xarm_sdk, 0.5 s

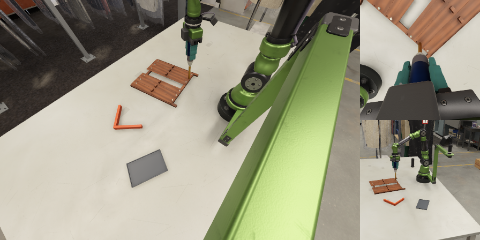R 313 -38 162, -1 1 -100, 87 -50 -2, 34. Camera 19 448 528, 28 -38 -88, -80 -59 0
arm.set_servo_cartesian([312.8, -37.6, 161.5, -179.1, -0.4, 60.0])
arm.set_gripper_position(309)

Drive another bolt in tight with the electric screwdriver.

arm.set_servo_cartesian([315.5, -16.7, 163.3, -182.0, 6.9, 59.8])
arm.set_gripper_position(9)
